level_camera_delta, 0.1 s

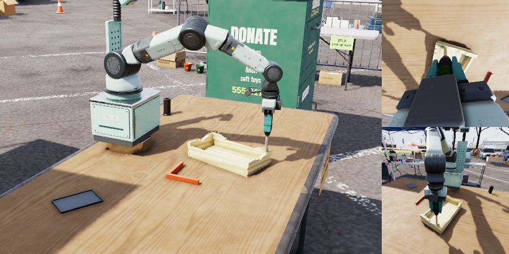R 315 600 1689, 0 100 0, -25 0 -97, 33. Camera 770, 1 34 94, 100 -2 0

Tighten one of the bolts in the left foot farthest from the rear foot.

R499505500500500500467
